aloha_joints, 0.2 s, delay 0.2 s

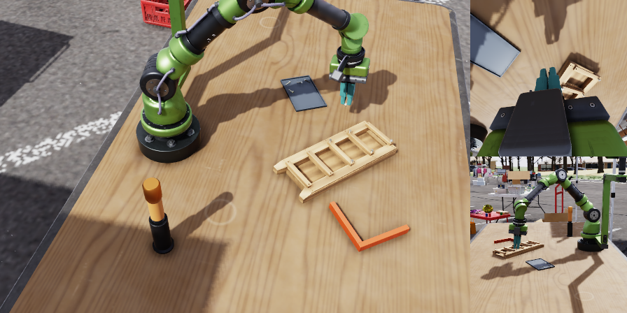R joints -8 38 26 90 -42 60 -56, 448 204 78, 12 -2 -99, 99 -10 13, 6. Camera 374 -795 888, -16 65 -74, 97 24 1
[-0.142, 0.658, 0.447, 1.579, -0.724, 1.046, -0.986, 0.07]

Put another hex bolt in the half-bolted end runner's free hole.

[-0.405, 0.996, 0.212, 0.984, -1.065, 1.681, -1.383, 0.06]
